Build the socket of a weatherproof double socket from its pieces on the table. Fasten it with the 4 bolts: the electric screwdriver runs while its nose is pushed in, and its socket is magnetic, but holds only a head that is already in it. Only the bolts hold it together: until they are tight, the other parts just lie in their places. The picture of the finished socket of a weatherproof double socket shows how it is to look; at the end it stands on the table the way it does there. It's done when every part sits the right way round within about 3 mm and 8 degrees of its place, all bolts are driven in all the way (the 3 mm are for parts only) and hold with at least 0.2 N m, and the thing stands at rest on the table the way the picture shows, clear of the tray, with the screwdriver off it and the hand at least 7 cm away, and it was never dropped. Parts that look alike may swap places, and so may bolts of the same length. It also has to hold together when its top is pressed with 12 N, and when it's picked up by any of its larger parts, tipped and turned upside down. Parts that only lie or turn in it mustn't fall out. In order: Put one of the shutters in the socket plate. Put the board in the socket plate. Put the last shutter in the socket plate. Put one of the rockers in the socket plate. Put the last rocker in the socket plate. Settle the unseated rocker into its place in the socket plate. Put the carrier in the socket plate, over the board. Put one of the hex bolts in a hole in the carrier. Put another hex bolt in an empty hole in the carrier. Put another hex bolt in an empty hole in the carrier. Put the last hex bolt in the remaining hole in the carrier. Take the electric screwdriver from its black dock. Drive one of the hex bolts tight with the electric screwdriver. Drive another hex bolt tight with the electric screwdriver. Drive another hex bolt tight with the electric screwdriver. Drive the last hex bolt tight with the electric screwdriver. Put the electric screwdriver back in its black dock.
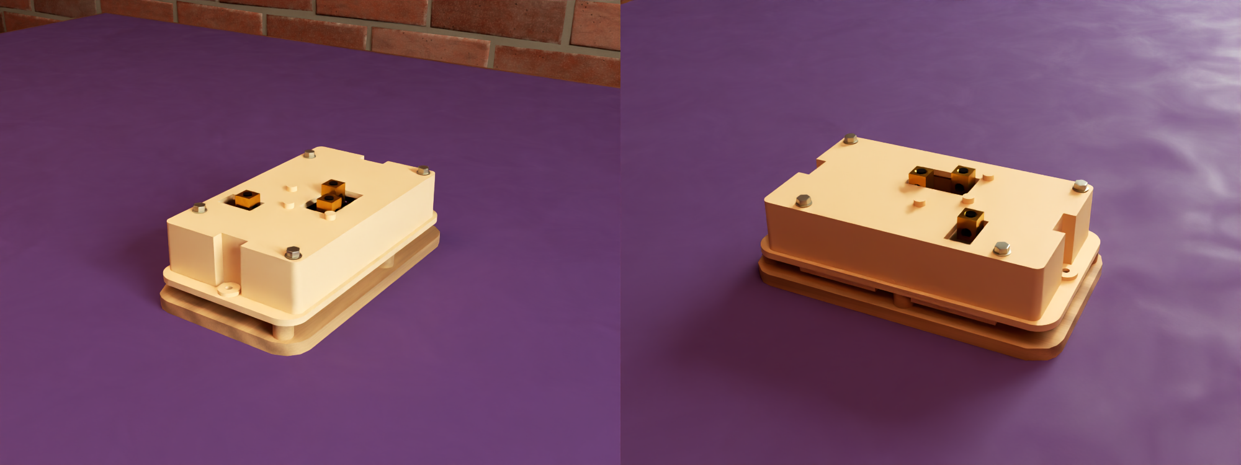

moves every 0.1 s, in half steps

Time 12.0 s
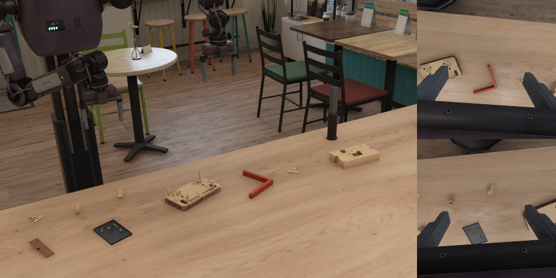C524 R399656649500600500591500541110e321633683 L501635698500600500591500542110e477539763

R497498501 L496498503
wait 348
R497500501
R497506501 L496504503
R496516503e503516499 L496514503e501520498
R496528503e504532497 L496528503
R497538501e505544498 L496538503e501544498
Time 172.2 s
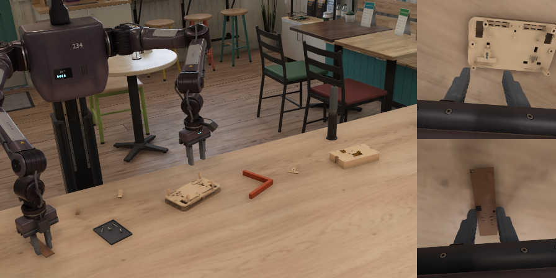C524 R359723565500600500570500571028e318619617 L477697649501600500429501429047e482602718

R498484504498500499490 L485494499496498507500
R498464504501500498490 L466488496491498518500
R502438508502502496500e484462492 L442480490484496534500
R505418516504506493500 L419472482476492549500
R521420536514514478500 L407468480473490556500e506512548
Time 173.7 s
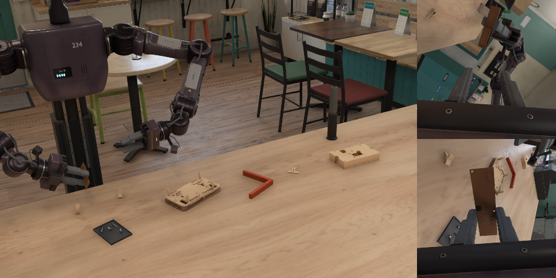C524 R390683607583542538548413491027e275627627 L413671635412511454514413452040e482622738

R549456569551512459500 L447484481493498521500
R542460561547508464500 L452492479496500512500
R531466553539504469500 L454500480
R522476539528502477500 L462498482
R514486525519502485500 L473500488
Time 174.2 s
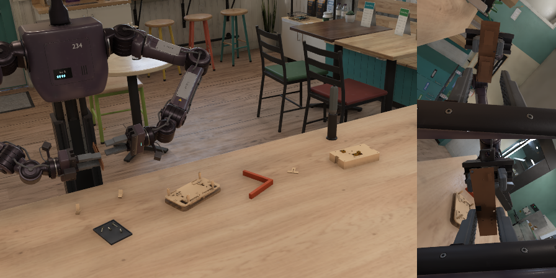C524 R399674620591503542523412457028e274642635 L401670629412504453521413454040e480628731

R508492515511502492500 L483500493
hold
hold
hold
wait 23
L495498502
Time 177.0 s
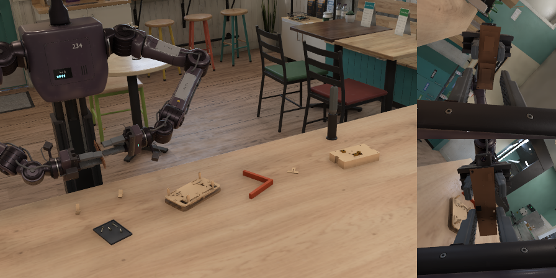C524 R400674621591500541520413454027e274644636 L400670628412504453521413454040e480628729

L489498499
L484500496
L484500496
L485500494
L487498495499500502500
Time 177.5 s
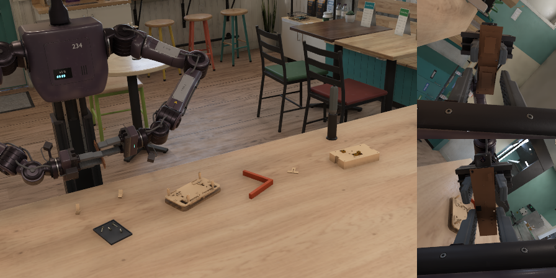C524 R400674621591500541520413454027e274644636 L396670626412503453521413454040e479630727

L489498499
hold
hold
L501500503500500500476
hold
hold
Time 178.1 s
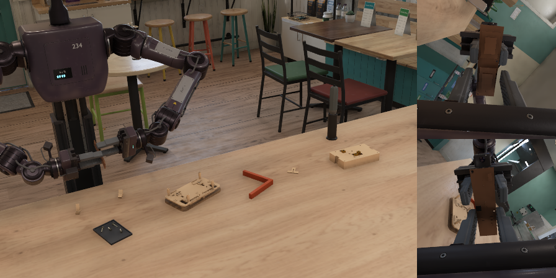C524 R400674621591500541520413454027e274644636 L395670626412503453521414455034e479631727

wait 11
R499498502500500500515
R499498502500500500510
hold
hold
hold
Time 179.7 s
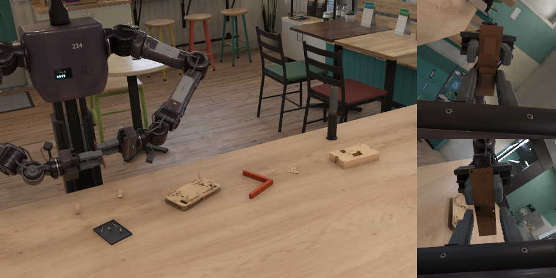C524 R400673621591500541521413454043e274644636 L395670626412503453521414454027e479631727

hold
R497500501
R489500499
R478500495
R464498487
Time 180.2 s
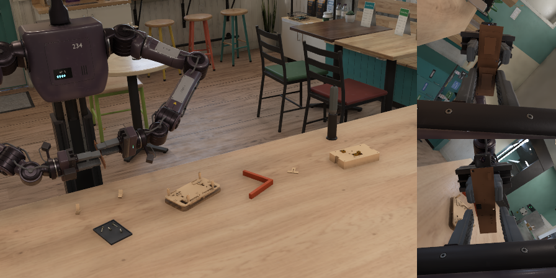C524 R398674620591500541521413454037e273644637 L395670626412503453521414455027e479630727

R455498483e482480500
R455498483
R463498485
R472500489
R482498495
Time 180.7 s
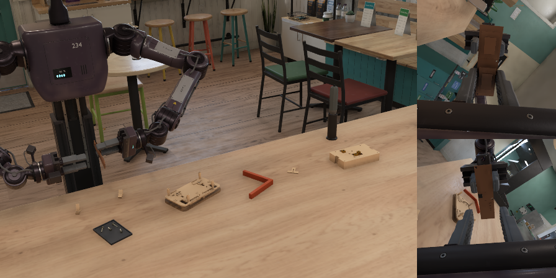C524 R387674616591500541521413454037e268639637 L395670626412503453521414455027e478630727

R491500500
L499498502
R499498502
hold
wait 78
L506502501504498497500
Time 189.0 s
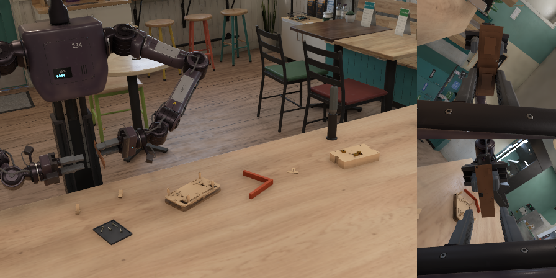C524 R386674615591500541521413454037e267639638 L395670626412503453521414455027e478630727

L520508501514498494500
L538516502529498488500
L556526501541496483500
L570532501550492479500
L577534500555488477500
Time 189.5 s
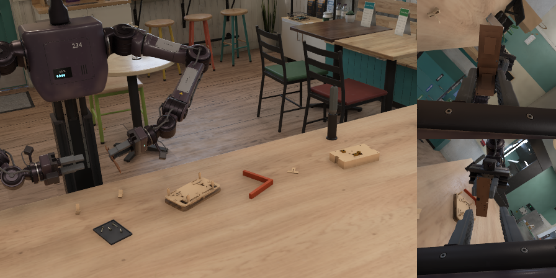C524 R386674615591500541521413454037e267639638 L407676626415527454514429431027e481623729

L581534500556486476500
L580534502554482475500
L583534501554478472500
L583532501552476471500e498466461
L583530501549472472500
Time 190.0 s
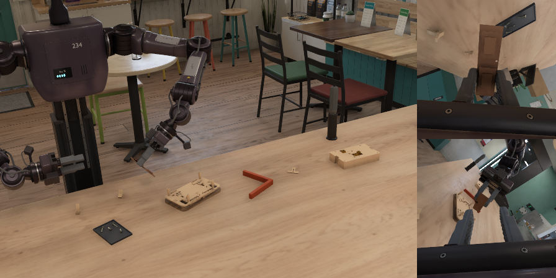C524 R386674615591500541521413454037e267639638 L430686626435567465518469407027e482614723

L585532502547470471500
L584532504544468469500
L584530504540464467500
L586530505539462464500
L586530505536462462500
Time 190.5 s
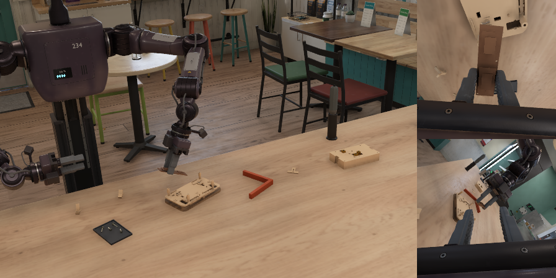C524 R386674615591500541521413454037e267639638 L455694627468593482545499411027e480609711

L584530504531462462500e471486435
L581532505527462462500
L564534503520470467500
L537544504511482479500
L517544502505490491500
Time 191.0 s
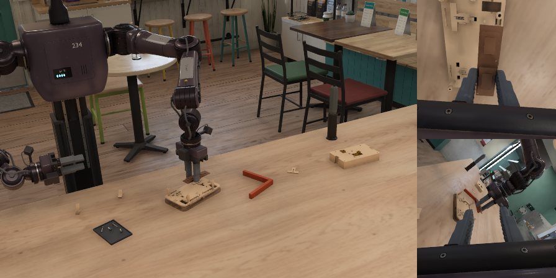C524 R386674615591500541521413454037e267639638 L474704628499600499570500428027e473608697

L505534503
L499520502
hold
hold
hold
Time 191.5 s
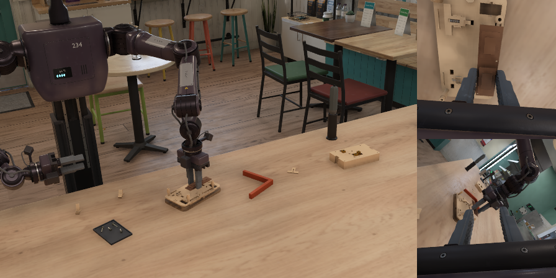C524 R386674615591500541521413454037e267639638 L474709627500600500571500429027e472611696

hold
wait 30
L498504504
L498512504499500497500
L499518502
L499524502
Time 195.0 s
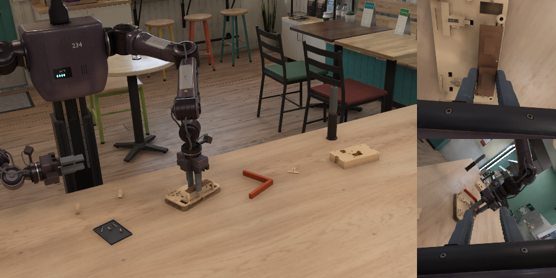C524 R386674615591500541521413454037e267639638 L474712627501600500571499429027e471612696

L501524503
L501520503
L499512502
L499504502
hold
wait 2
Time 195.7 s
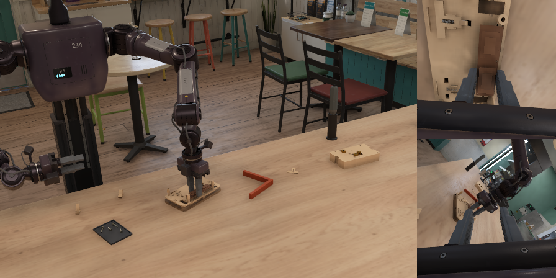C524 R386674615591500541521413454037e267639638 L474717627501600499571499429027e470615695

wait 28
L498500504499500502500
hold
L498500504
L498502504
hold
L501504503
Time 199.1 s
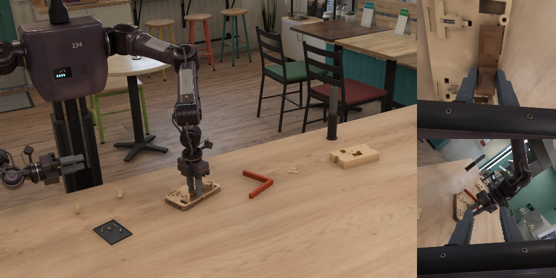C524 R386674615591500541521413454037e267639638 L474717627500600499571499429027e470615695

L501506503
hold
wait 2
L501500503
hold
hold
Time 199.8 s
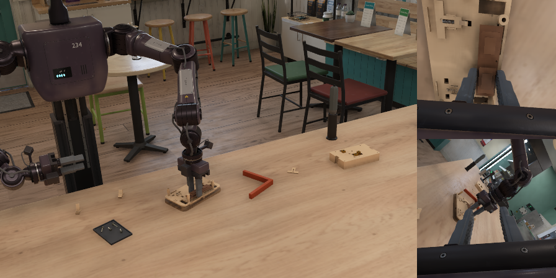C524 R386674615591500541521413454037e267639638 L474717627500600499571499429027e470615695

L499498502
hold
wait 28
L501502503
hold
L500502504
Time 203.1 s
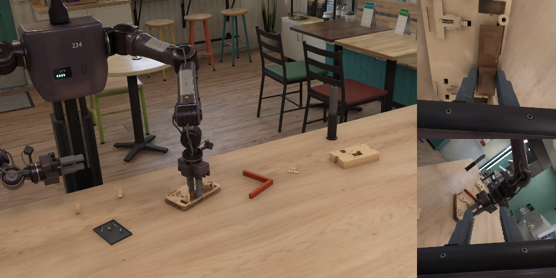C524 R386674615591500541521413454037e267639638 L474717627500600499571499429027e470615695

hold
hold
L499502506
L500502504
L498504504
hold
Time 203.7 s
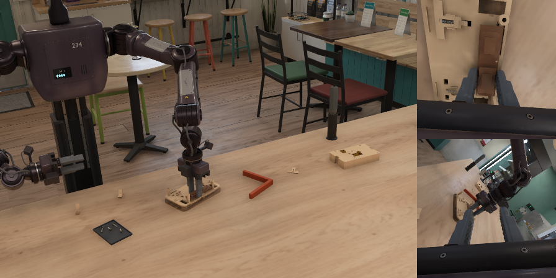C524 R386674615591500541521413454037e267639638 L474717627500600499571499429027e470615695

L499506502
hold
hold
L501504503
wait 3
Le495538509
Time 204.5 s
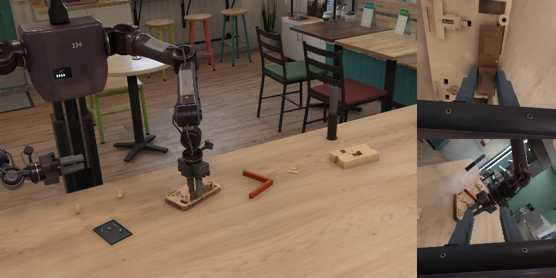C524 R386674615591500541521413454037e267639638 L474717627500600499571499429027e470616695

hold
L500504504
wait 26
L500502504500500500515
L500502504500500500506
hold
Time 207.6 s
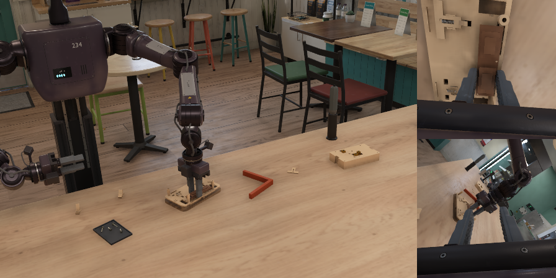C524 R386674615591500541521413454037e267639638 L474718627500600499571499429027e470620696

hold
hold
hold
L497490501
L497476501
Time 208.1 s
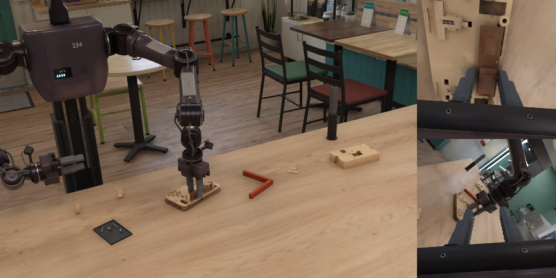C524 R386674615591500541521413454037e267639638 L474717627500600499571499429033e470620697

L499462502
L499452502
L499456502
L499468502
L498482504
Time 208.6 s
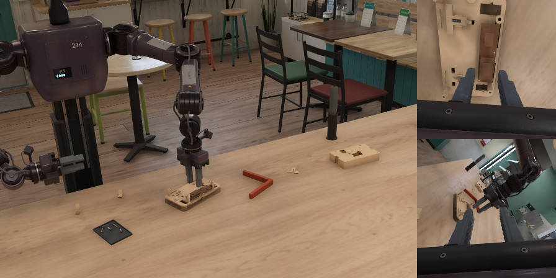C524 R386674615591500541521413454037e267639638 L474707627500600499571499429033e472615698

hold
hold
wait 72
L499496502
L501484503
L503470504498498499500e503480499
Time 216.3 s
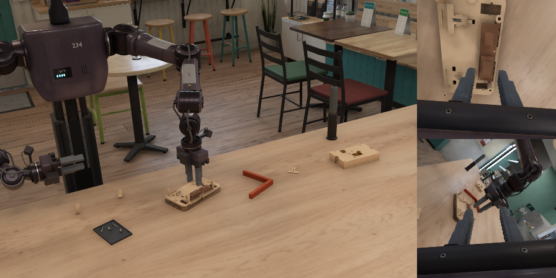C524 R386674615591500541521413454037e267639638 L474705627500600499571499429033e473615699

L518468514500488500500e509468505
Re504504497 L534472525500478500491e510466510
L547480532500472500500e512472516
L551488532500468500500
L550498534502468501500e507488513
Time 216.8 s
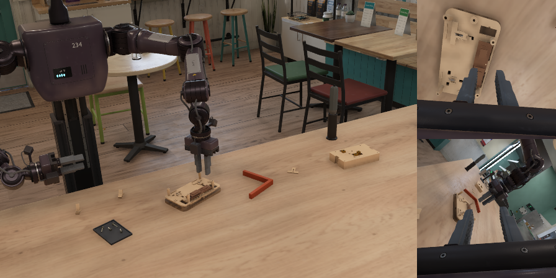C524 R386674615591500541521413454037e267639638 L484699633501600499584499446024e477607704

Re505502498 L547496532502470501500
L539494525500476500500
L532496521500480500500
L523500517500486500500
L514496508500490500500
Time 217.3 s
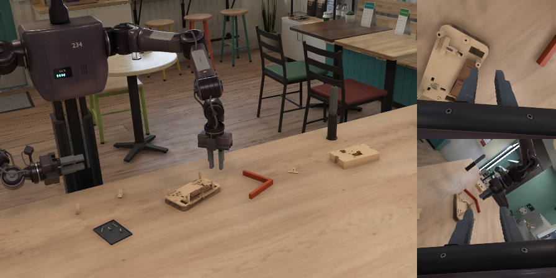C524 R386674615591500541521413454037e267639638 L494699639500600500594500465024e478604708

L506498506
hold
hold
hold
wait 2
B500502500
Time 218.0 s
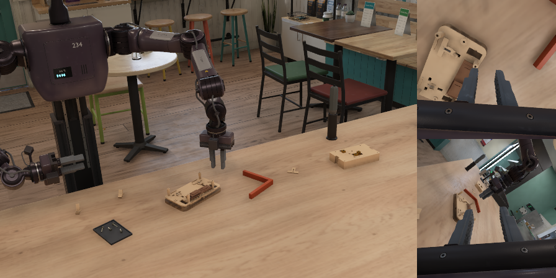C524 R386674615591500541521413454037e267639638 L495699640500600500594500467024e478604708

B500508500
B500519500
B500531500
B500541500
B500548500
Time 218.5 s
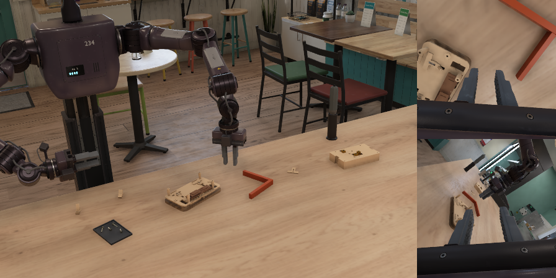C524 R400674621591500541521413454037e279639643 L509699646500600500594500467024e490604713

B500554499
B500558499
B500560499
B500559500
B501555500
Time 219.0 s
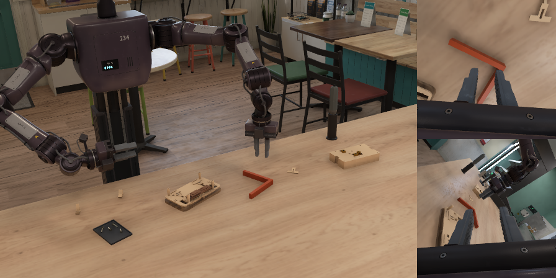C524 R429674635591500541521413454037e307639656 L538699659500600500594500467024e519604726

B501550500
B500544499
B500535499
B500525500
B500513500
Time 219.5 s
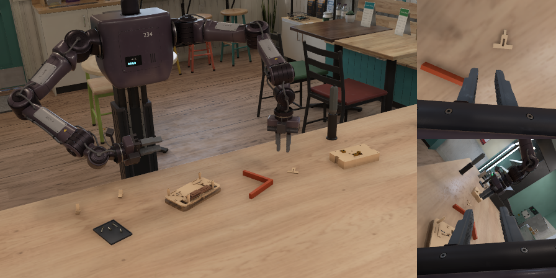C524 R448674643591500541521413454037e327639665 L557699667500600500594500467024e539604734

hold
hold
hold
hold
hold
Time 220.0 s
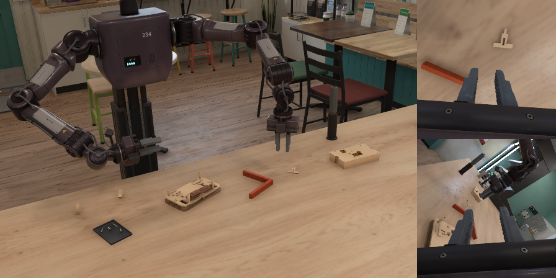C524 R447674642591500541520413454037e328639666 L556699666500600500594500467024e540604734

hold
hold
hold
hold
hold
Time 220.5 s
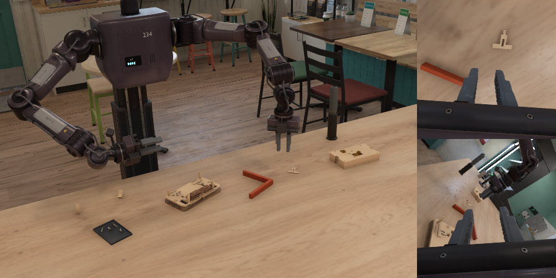C524 R447674643591500541520413454037e328639666 L556699667500600500594500467024e540604735

hold
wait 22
L505504507
L518514514
L533526522
L546540529
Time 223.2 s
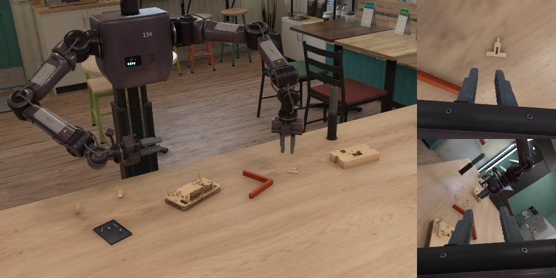C524 R447674643591500541520413454037e328639666 L562703670500600500594500467024e540606735

L541548529
L526550519
L510542510
L502530505
L499516502
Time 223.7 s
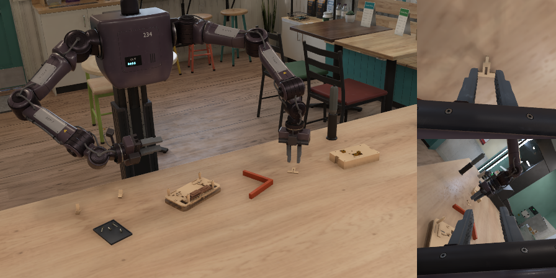C524 R447674643591500541520413454037e328639666 L567715673500600500594500467024e539612734

L499504502500498500500
hold
hold
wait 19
L496504503
L498516504498502499500
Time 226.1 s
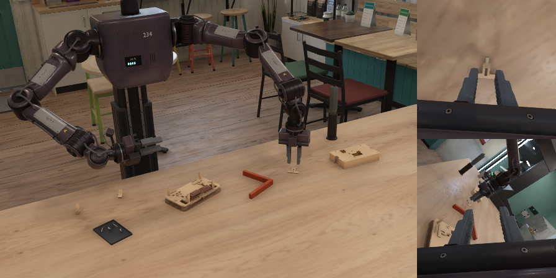C524 R447674643591500541520413454037e328639666 L567716673500600500594500467024e539613734

L499522502
L499520502
L498516504
L498514504
L497512501
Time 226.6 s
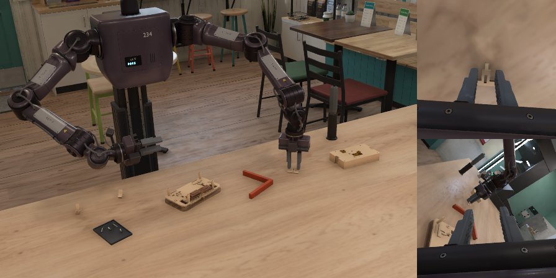C524 R447674643591500541520413454037e328639666 L567722673500600500594500467024e537616733

L497512501
L498508504
L498502504
hold
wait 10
L499498502500500500497
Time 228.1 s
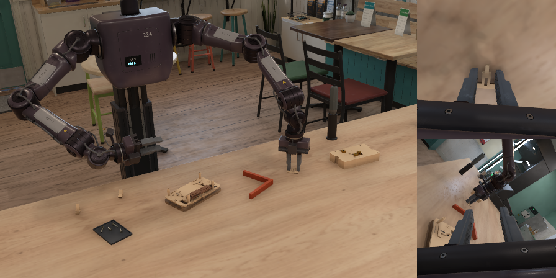C524 R447674643591500541520413454037e328639666 L567723673500600500594500467024e537617732

hold
hold
hold
hold
L498498504500500500497
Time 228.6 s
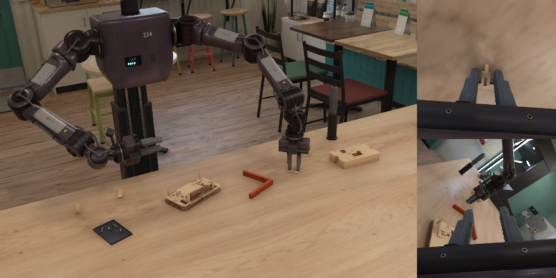C524 R447674643591500541520413454037e328639666 L567723673500600500594500467021e537617732

hold
L498498504500500500497
hold
L497498501500500500497
hold
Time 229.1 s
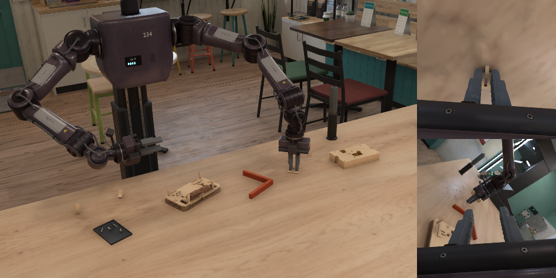C524 R447674643591500541520413454037e328639666 L567723673500600500594500467012e537617732

L496498503500500500497
hold
hold
hold
L499498502
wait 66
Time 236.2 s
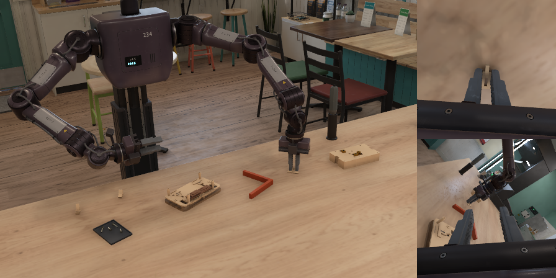C524 R447674643591500541520413454037e328639666 L567723673500600500594500467012e537617731

R499498502500500500517 L498496504498500499494
R499498502500498500500 L498482504498500499494
R497498501501496498500 L499464502500500500494
R496500500501496498500 L493440501501502503500
R496500500501494498500 L485422499497506505500e512458516
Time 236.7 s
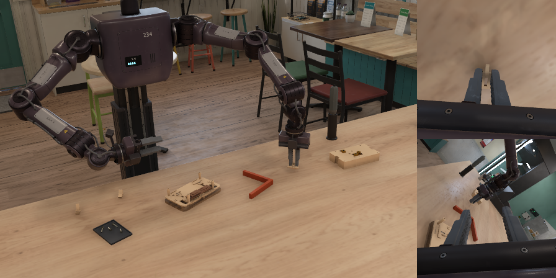C524 R447674642590499543521414454053e329639665 L567716673499600499594500466012e539613735

R494498499500490496500e522498484 L456426493492520514500
R494500499501490494500 L425440487487534525500e512474524
R496502498503490495500 L407456482480542533500
R497496496503488495500 L399464478473546533500
R501498503503488495500 L395474480469548533500
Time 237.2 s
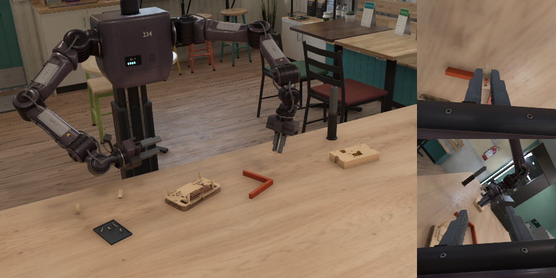C524 R446674641586494551521413455054e335638661 L548701669476596488577512437012e543607744

R508496506501492494500 L396474478467548532500
R510498510500494496500 L397472477462546532500
R512498511501496498500 L397470477459542530500e503510515
R512496511 L397470477455540528500
R511496513 L396468478455538526500
